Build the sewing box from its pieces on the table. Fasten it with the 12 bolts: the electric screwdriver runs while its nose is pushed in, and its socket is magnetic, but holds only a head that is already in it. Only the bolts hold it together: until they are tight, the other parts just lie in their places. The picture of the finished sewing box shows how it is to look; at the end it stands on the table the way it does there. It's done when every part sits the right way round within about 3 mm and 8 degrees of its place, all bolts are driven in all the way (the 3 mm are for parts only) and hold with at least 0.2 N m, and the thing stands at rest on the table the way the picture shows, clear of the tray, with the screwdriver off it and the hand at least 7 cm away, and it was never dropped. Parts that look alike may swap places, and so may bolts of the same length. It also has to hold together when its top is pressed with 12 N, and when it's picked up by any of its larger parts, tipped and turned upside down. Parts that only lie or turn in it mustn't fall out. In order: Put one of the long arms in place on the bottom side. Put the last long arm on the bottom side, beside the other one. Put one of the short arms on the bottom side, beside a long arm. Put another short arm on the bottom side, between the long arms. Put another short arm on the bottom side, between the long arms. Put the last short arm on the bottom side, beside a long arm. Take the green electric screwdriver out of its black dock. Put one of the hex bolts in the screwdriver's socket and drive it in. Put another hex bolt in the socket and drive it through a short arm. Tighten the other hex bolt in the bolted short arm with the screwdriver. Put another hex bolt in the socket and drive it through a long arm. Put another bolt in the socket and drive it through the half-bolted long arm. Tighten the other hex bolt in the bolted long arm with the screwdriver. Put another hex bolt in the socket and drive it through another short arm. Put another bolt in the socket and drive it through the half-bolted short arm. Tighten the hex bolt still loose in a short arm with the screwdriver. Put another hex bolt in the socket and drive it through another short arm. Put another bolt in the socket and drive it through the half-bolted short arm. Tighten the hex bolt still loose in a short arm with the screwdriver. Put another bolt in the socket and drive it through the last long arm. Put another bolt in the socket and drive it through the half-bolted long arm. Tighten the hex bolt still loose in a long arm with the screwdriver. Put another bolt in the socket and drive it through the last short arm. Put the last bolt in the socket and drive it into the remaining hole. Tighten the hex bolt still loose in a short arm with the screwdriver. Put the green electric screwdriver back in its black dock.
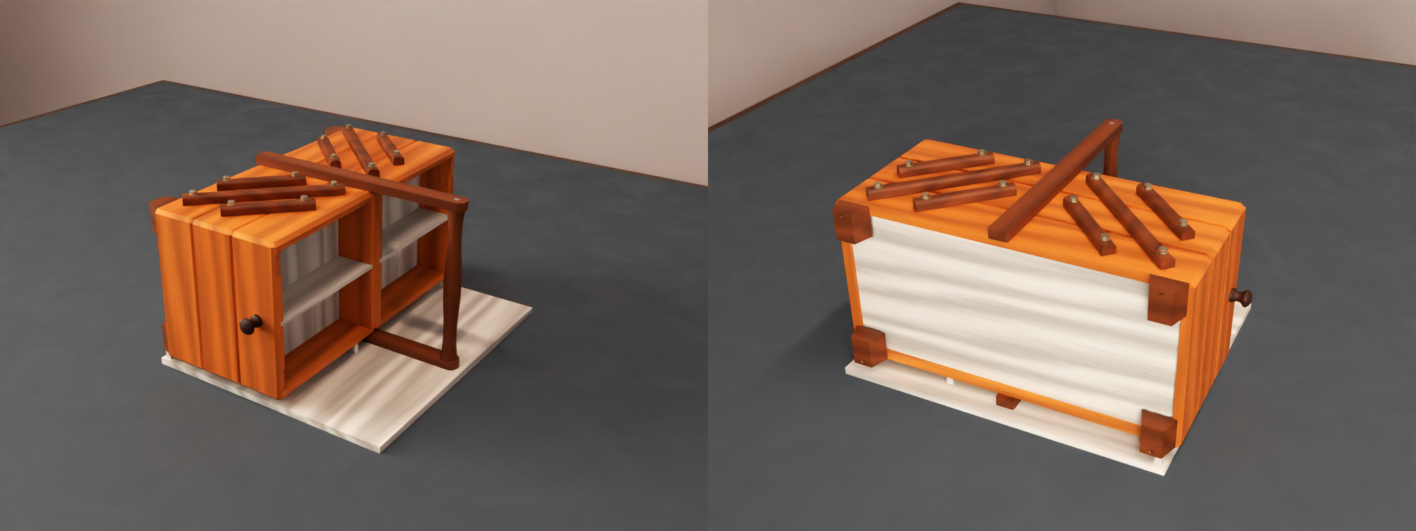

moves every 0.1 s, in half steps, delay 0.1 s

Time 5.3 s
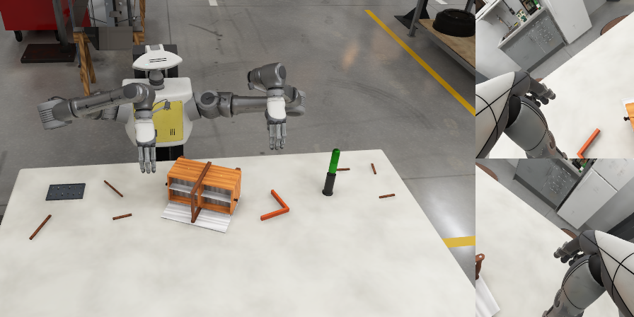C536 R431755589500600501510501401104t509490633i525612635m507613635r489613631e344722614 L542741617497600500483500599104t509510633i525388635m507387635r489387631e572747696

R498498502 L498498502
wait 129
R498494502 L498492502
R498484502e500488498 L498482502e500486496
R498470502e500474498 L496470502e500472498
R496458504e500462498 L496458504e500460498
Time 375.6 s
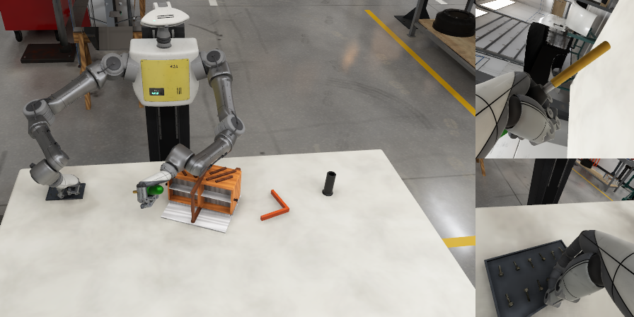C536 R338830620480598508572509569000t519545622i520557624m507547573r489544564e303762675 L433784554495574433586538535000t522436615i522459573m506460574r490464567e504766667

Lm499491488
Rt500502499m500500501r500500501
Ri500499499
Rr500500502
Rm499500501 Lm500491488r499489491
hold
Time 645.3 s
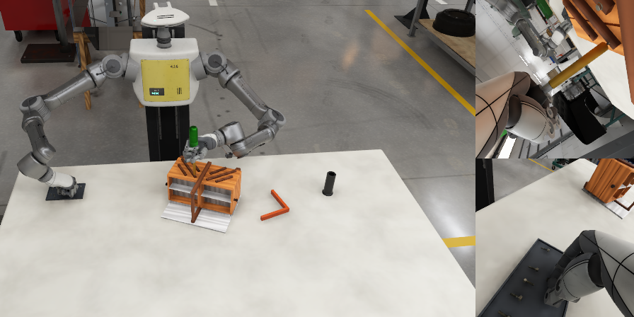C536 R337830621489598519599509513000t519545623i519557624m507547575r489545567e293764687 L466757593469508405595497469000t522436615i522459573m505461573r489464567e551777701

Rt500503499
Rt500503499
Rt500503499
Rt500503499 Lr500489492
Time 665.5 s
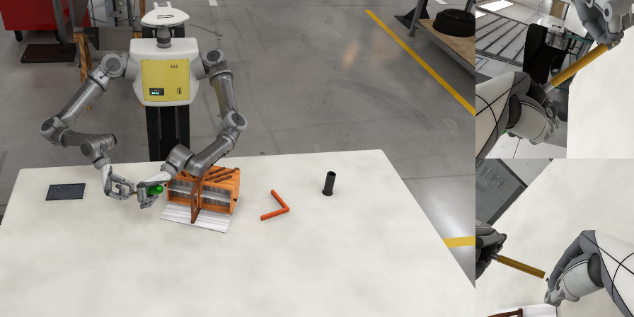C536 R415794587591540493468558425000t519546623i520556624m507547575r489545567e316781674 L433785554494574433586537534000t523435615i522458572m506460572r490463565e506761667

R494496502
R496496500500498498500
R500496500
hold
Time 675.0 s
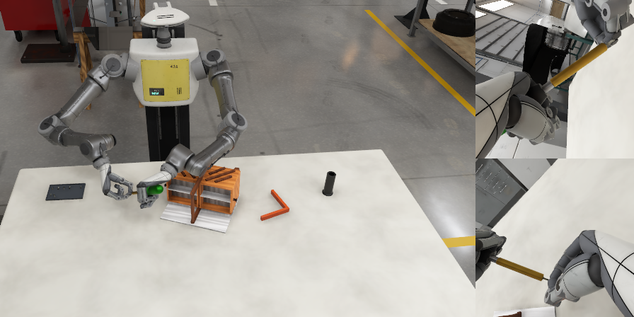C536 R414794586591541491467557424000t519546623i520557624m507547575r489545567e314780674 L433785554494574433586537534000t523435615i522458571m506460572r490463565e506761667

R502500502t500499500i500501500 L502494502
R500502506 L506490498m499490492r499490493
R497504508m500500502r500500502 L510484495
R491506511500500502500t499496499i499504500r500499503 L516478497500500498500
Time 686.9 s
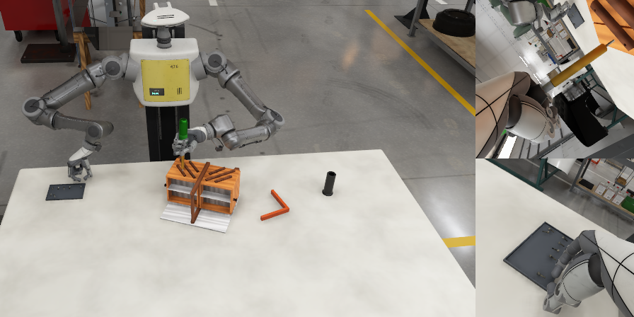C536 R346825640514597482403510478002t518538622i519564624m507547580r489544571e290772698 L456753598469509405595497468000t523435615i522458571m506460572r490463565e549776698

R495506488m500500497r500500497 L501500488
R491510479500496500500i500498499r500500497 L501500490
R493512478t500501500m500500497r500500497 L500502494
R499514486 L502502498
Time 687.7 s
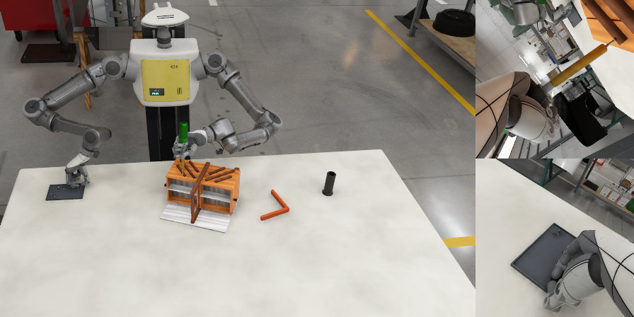C536 R345829635515598483404510475000t518540622i519561623m507547576r489544567e290773698 L456754595469509405595497468000t523435615i522458571m506460572r490463565e547778697

L498498504
L502496498m500491491
L502496498
L496496502
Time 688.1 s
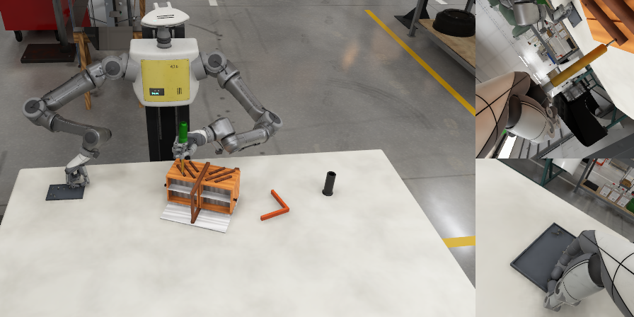C536 R345829635515597483404510475000t518541621i519561623m507547576r489544567e290773698 L456755595469509405595497468000t523435615i522458571m506460572r490463565e547778697

Ri500499500 L496498502
Rt500499501i500501501m500500502r500500504 L502498498
Lm501490492
Rm500500502r500500504 L500496502
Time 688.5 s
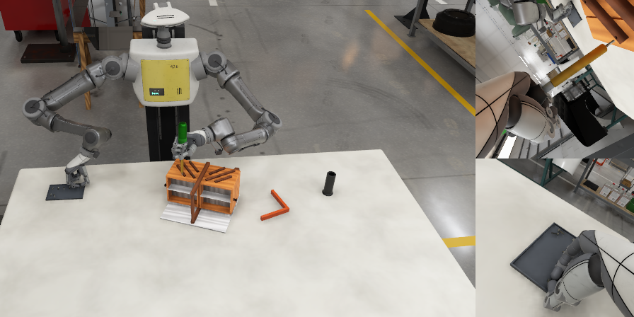C536 R345829635515597483404510475000t518540622i519561623m507547576r489544569e290773698 L456755594469509405595497468000t523435615i522458571m506460572r490463565e547778696

Rm500500502 L498496506
Rm500500502 L501496508
Rm500500502
Rm500501502 L504498504
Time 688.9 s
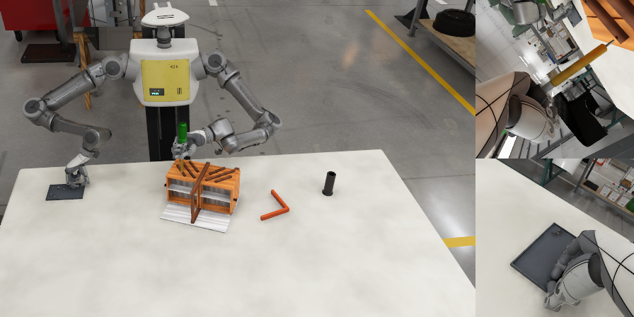C536 R345829635515597483404510475000t518540622i519562624m507546579r489544571e290773698 L456755595469509405595497468000t523435615i522458571m506460572r490463565e547778697

Lr500490493
Lm500490492
hold
Lr499490493
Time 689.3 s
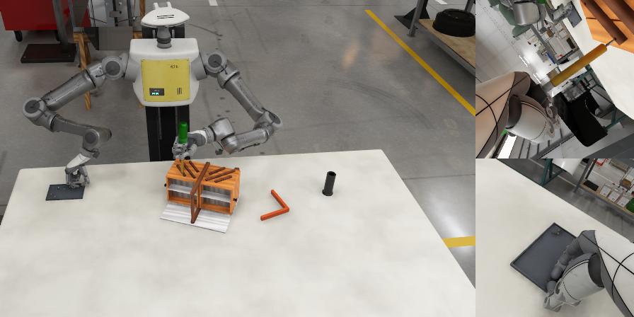C536 R345829635515597483404510475000t518540622i519562624m507547580r489544571e290773698 L456755595469509405595497468000t523435615i522458571m506460572r490463566e547778697

Lm499491491
Li501493488
hold
R502500502
R502502502
R500504502
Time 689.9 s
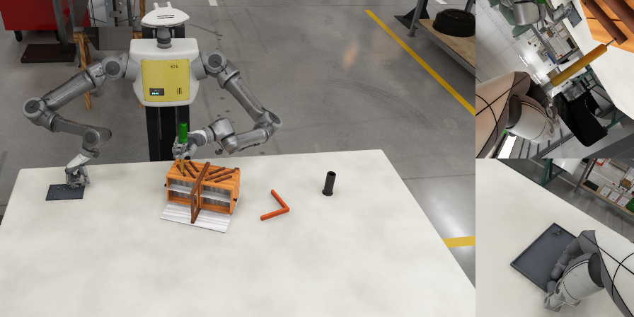C536 R345830635515597483404510475000t518540622i519562624m507547580r489544571e290773698 L456755595469509405595497468000t523435615i522458571m506460572r490463566e547778697

Lr498490493
Ri500499500
Rt501504500i500496500 Lm500490492
hold
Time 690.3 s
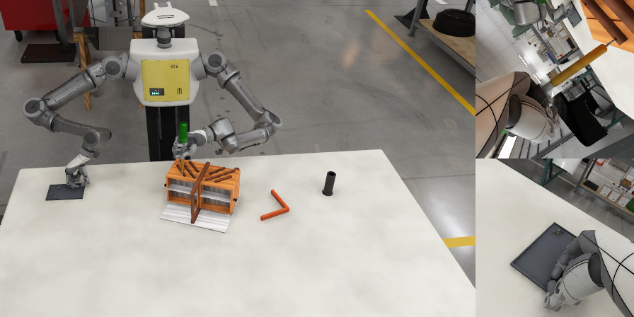C536 R345830635515597483404510475000t518541622i519561624m507547580r489544571e290773698 L456755595469509405595497468000t523435615i522458571m506460572r489463566e547778697

Ri500496500
Rt500501500i500499500
Rt500503499i500497499m500500498r500500498
Rt500503499m500500496r500500497
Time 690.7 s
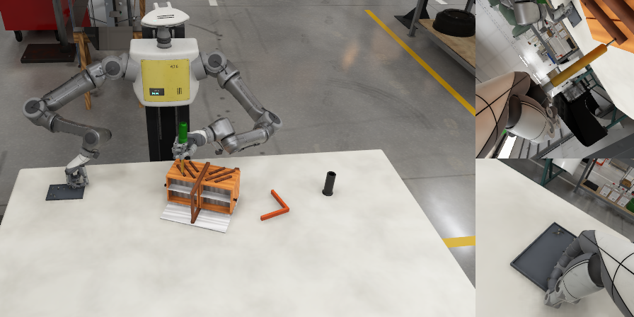C536 R344830635515597483404510475000t519544622i520557623m507547580r489544571e290773699 L456755595469509405595497468000t523435615i522458571m506460572r489463566e547778697

Rt500503499r500500497 Lr499490492
Rt500503499m500500497r500500497
Rm500500497r500500497e530582530
Rm500500497r500500497
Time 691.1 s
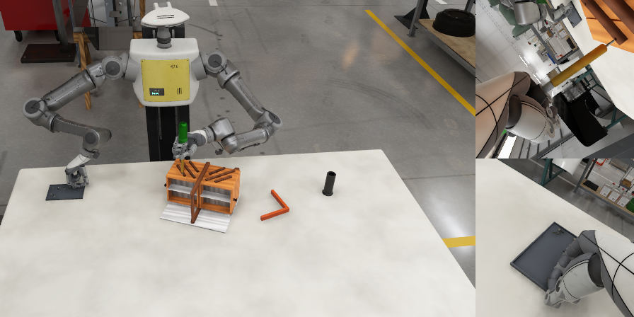C536 R345830634515597483404510475000t519544622i520557623m507547576r489544568e292780701 L456755595469509405595497468000t523435615i522458571m506460572r490463566e547778697

R500500506t500502499m500500497r500501497
R502500502498500502500i500499499
Rr500501500 Li501493489
Ri500499500m500500501
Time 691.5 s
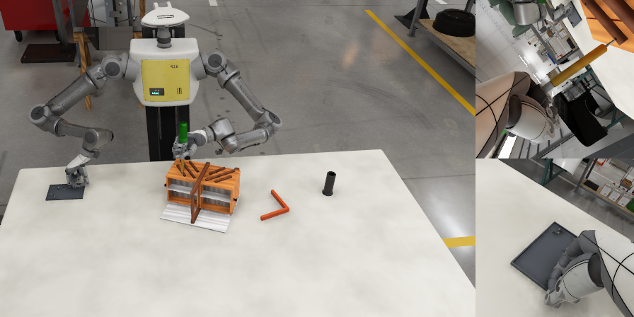C536 R345830635515597483404510475000t519544622i520557623m507548573r489545564e293783703 L456755595469509405595497468000t523435615i522458571m506460572r490463566e547778697

Rt500501500 Lr500490492
Rr500500501
Lm501490492
Rm500500501 L500498502
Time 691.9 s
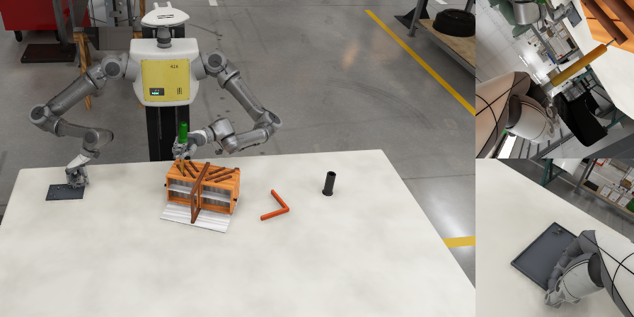C536 R345830635515597483404510475000t519544622i520557623m507547574r489545566e293783703 L456755595469509405595497468000t523435615i522458571m506460572r490463566e547778697

L500500504
L500502504
Rr500499501 L500502504r499490492
L500502502
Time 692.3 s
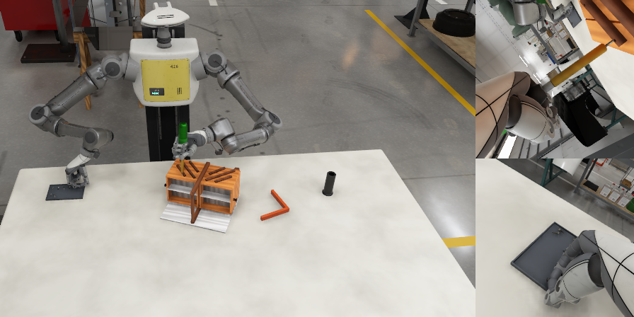C536 R345830635515597483404510475000t519544622i520557623m507547574r489545566e293783703 L456755595469509405595497468000t523435615i522458571m507460572r490463565e547778697

L500502500i500493489m499491491
Lr498490493
L502498500
L504498502
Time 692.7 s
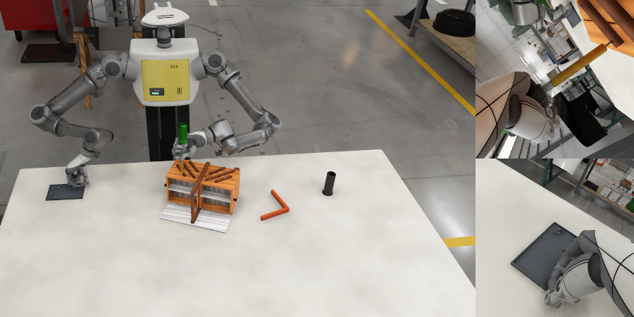C536 R345830635515597483404510475000t519544622i520557623m507547574r489544567e293783703 L456756595469509405595497468000t523435615i522458571m506460572r490463566e547779697

L504498504
L500498506
L498498506m500490492
L496498502r499490492
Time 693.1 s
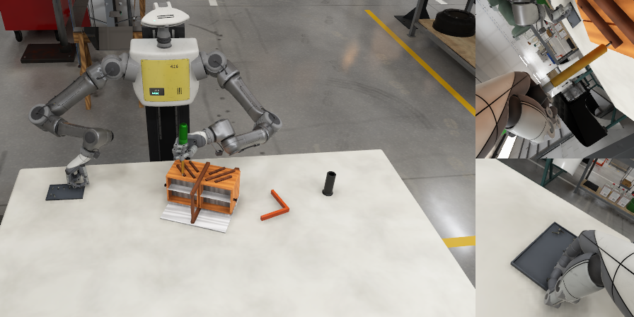C536 R345830635515597483404510475000t519544622i520557623m507547574r489544567e293783703 L456756595469509405595497468000t523435615i522458571m506460572r489463566e547779697

L496498498
L500498496
L504498498
L506498502
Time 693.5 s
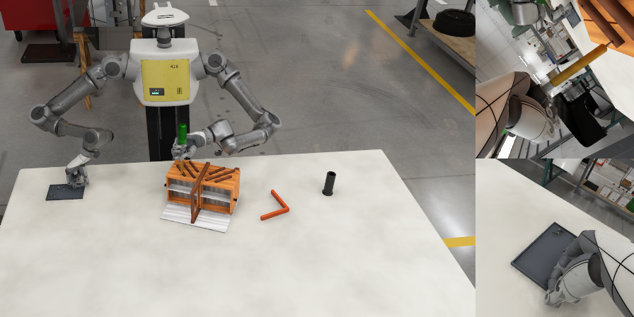C536 R345830635515597483404510475000t519544622i520557623m507547574r489544567e294783703 L456756594469509405595497468000t523435615i522458571m506460572r489463566e546779697

L506500506
L502500506i501493489
L498500504
hold
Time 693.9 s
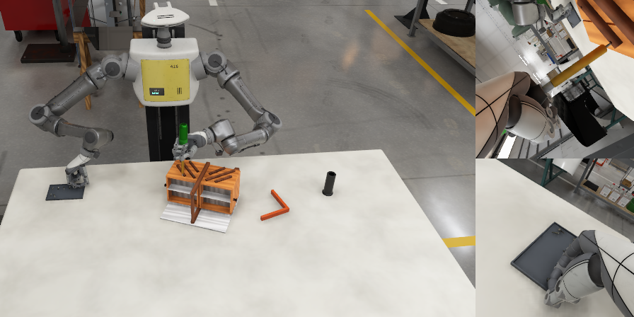C536 R345830635515597483404510475000t519544622i520557623m507547574r489544567e294783703 L456756595469509405595497468000t523435615i522458571m506460572r489463565e547779697

Lr500490492
Lm501490492
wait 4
L502498504
L507496509
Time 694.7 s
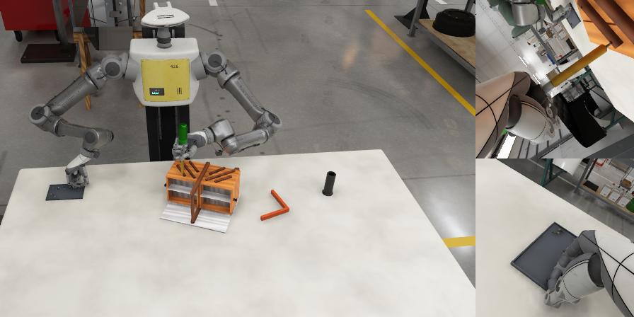C536 R345830635515597483404510475000t519544622i520557623m507547574r489544567e294783703 L456756595469509406595497468000t523435615i522458571m506460572r490463565e547778697

L513496511r499490492
L511496509m500491492
L506498504
L502500504
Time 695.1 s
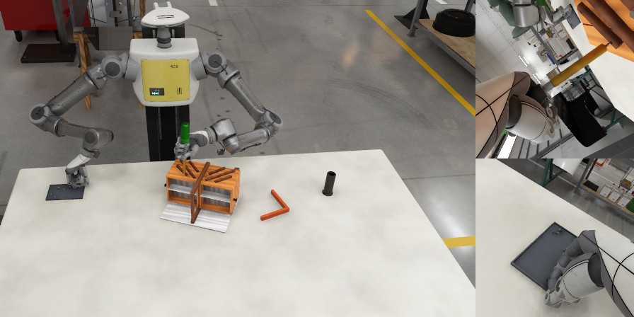C536 R345830635515597483404510475000t519544622i520557623m507547574r489544567e293783703 L458756596469509405595497468000t523435615i522458571m506460572r490463565e548779699

L502500504m499490491
L500500504r498490493
L496500502
L496498498
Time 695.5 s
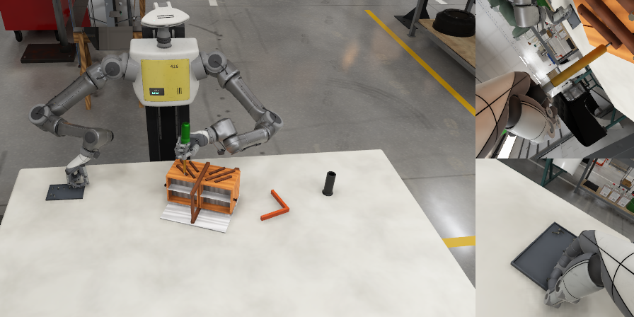C536 R345830635515597483404510475000t519544622i520557623m507547574r489544567e294783703 L458756596469509405595497468000t523435615i522458571m505460572r489463566e548779699

L500498496
L504498498
L508498503
L506498506e496510504
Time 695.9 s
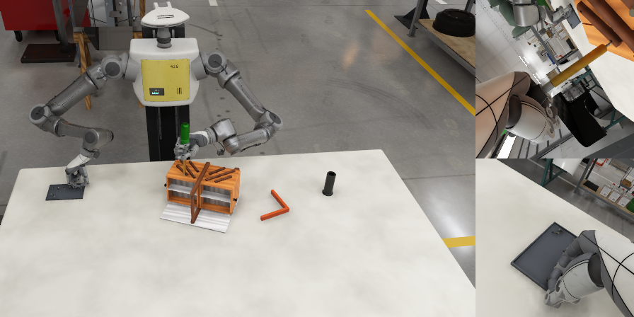C536 R345830635515597483404510475000t519544622i520557623m507547574r489544567e294783703 L458756596469509405595497468000t523435615i522458571m505460572r489463566e548779699

L501498508
L496498506r500490492
L494498502m501490492
L498498500
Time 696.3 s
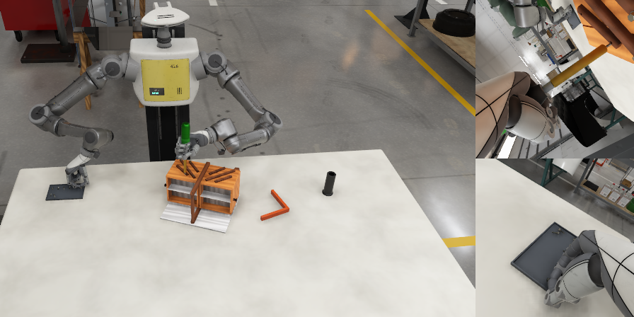C536 R345830635515597483404510475000t519544622i520557623m507547574r489544567e294783703 L458756596469509405595497468000t523435615i522458571m505460572r490463566e548780699

L502498498
hold
hold
hold
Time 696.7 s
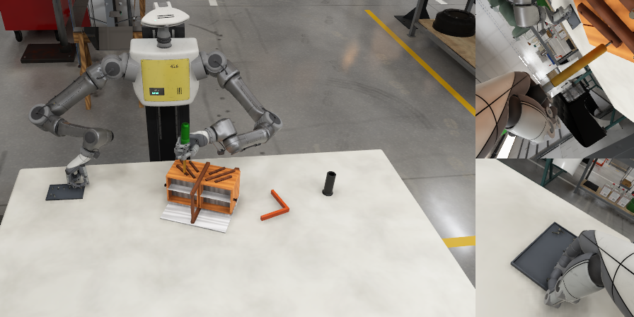C536 R345830635515597483404510475000t519544622i520557623m507547574r489544567e294783703 L458756596469509405595497468000t523435615i522458571m506460572r490463566e547780699

Rt499501500
hold
Lr499490492
L502494504
Rt499501500 Lm499490492
Rt499501500
Rt499501500 L500498502
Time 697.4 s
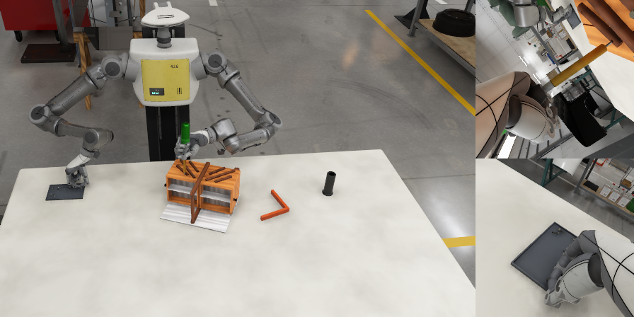C536 R345830635515597483404510475000t519544622i520557623m507547574r489544567e294783703 L458756596469509405595497468000t523435615i522458571m506460572r490463566e548780699

L498500502
R500500502 L496500500
L500498500
L504500500r498490492
